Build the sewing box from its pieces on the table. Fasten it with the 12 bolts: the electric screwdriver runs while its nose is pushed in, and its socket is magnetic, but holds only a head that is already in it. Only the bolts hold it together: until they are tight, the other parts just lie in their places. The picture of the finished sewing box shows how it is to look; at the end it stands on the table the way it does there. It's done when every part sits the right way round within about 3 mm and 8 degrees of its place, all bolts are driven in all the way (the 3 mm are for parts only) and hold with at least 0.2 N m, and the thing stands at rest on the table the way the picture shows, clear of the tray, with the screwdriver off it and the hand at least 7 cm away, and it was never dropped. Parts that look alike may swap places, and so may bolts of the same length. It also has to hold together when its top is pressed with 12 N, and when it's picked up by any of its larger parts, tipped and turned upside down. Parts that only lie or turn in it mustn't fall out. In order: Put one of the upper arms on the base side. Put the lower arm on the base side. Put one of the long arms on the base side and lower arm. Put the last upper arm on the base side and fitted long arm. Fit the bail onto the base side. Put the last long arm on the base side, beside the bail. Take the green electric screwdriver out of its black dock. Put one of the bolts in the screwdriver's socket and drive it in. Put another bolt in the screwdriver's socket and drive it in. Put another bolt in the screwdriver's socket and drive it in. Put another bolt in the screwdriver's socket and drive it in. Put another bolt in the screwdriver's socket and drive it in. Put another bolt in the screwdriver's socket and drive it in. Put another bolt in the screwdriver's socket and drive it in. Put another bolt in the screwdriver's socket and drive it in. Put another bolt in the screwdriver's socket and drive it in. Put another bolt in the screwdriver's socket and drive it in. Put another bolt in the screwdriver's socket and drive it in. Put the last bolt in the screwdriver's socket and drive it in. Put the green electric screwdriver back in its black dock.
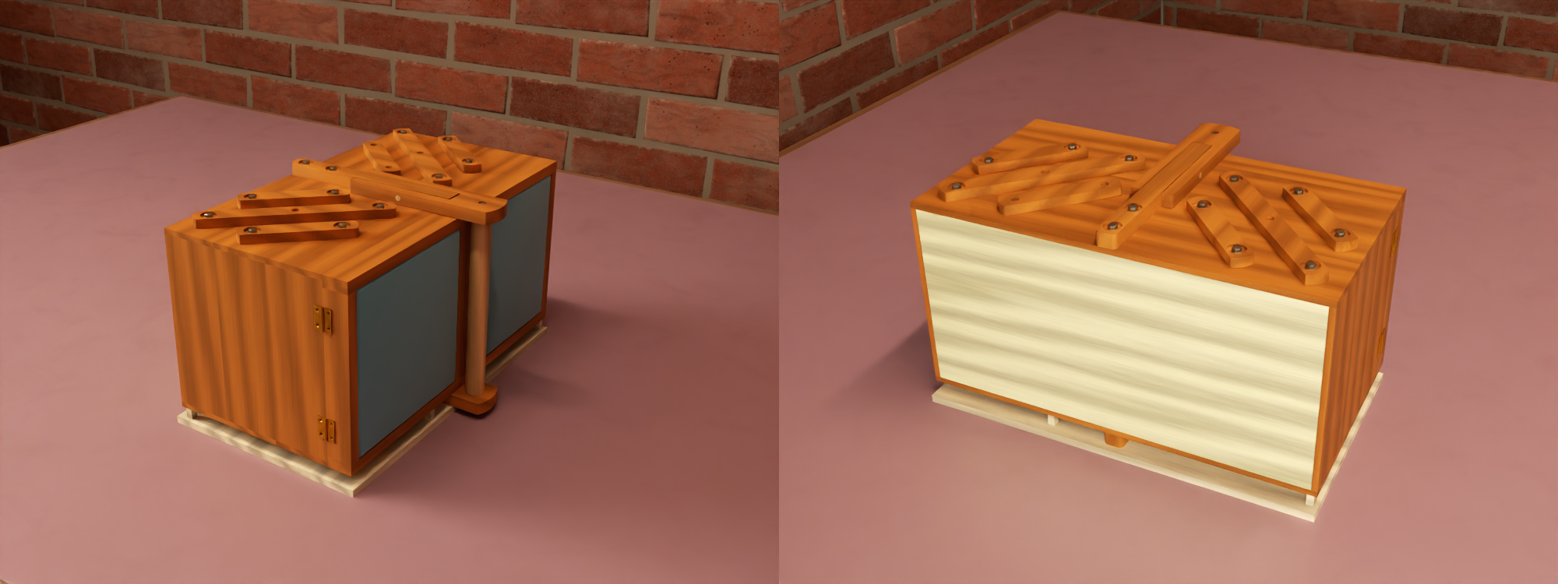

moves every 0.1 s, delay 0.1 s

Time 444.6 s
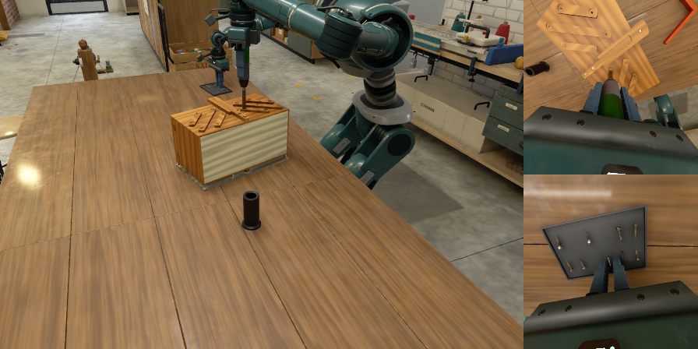C532 R451652686501600498443502582011e523576700 L487582513497600498524503597031e541546466

hold
R499501500500500500489
hold
hold
hold
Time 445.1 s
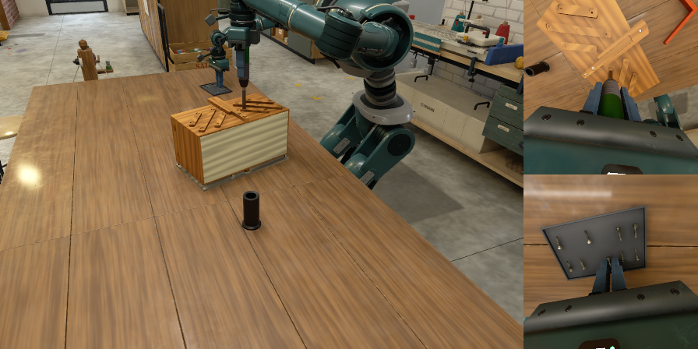C532 R450652686501600498443502582003e523576700 L487582513497600498524503597031e541546466

hold
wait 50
R500498499 L499505500
R500493499 L500502500
R501486497 L500497500
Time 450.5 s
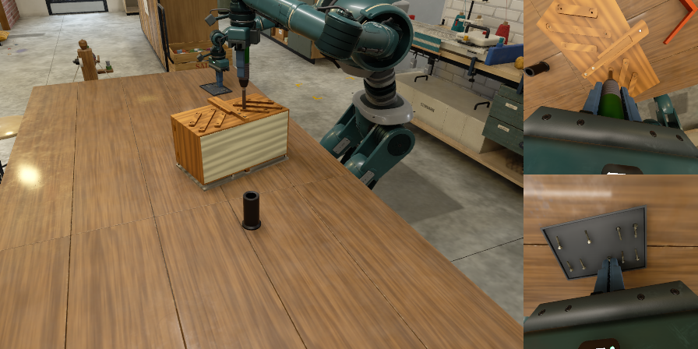C532 R451652685501600498443502582002e523576700 L487582513497600498524502597031e541545466

R503479492 L500492501
R505476483498499500500 L500487502
R509478471493495500500 L500477505
R512479462488492500500 L499476512e496481509
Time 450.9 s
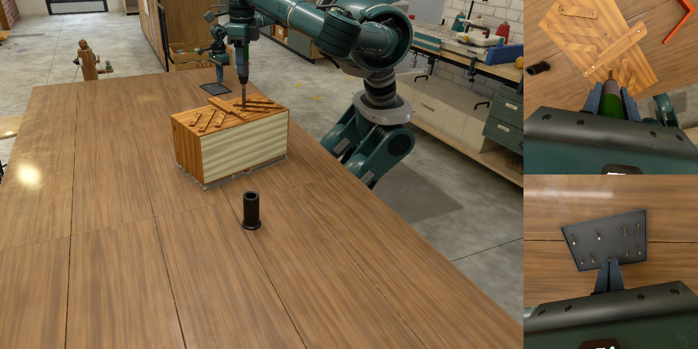C532 R452643680501600496442504581002e525573703 L487577514498600499524502597031e540543467

R513479455484490500500 L498480526
R514478452481487502500 L498485537
R515478451478486503500 L497489542e480485524
R515476450476485505500 L497490543
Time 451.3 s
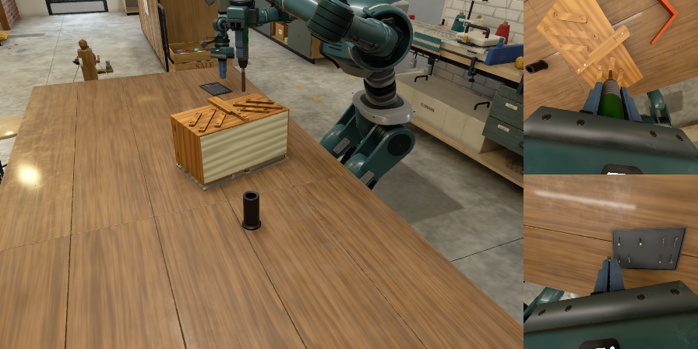C532 R457634662501597476430518569002e528572704 L486570524498600499524502597031e536537473

R515475449474484507500 L496490544
R515474448473484508500 L497490544
R515474450472485510500 L498490544
R516473451472487511500 L499490543
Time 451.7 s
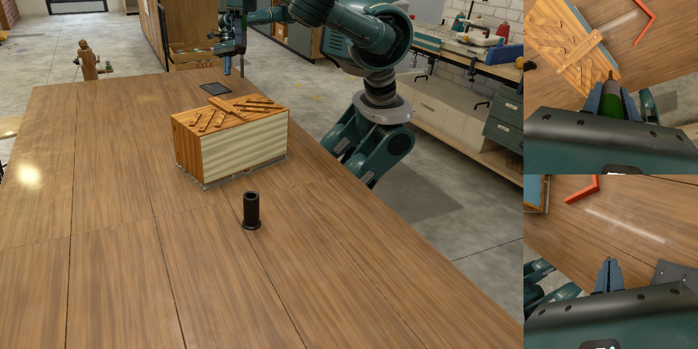C532 R465622636503579438413532537002e532574707 L484565545498600499524502597031e525530489

R515472451473488512500 L498490543
R514472452473489514500 L497489543
R513472452474491514500 L497490543e491488538
R514471453476493514500e498514495 L497490543
